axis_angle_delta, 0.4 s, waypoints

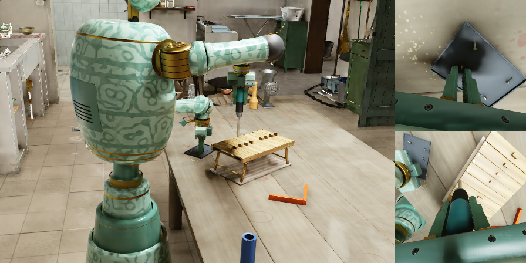R 472 -139 1030, 0 0 -100, 70 -71 1, 31. L 410 19 778, 0 0 -100, 76 66 0, 9. Base. Camera -816 -1275 1507, 64 69 -34, 74 -67 2

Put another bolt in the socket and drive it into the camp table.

right position: 0.0 0.0 -0.4; rotation: 0.75 0.65 0.10 0.1; gripper: 0.0
left position: 0.0 0.2 -0.5; gripper: 0.8
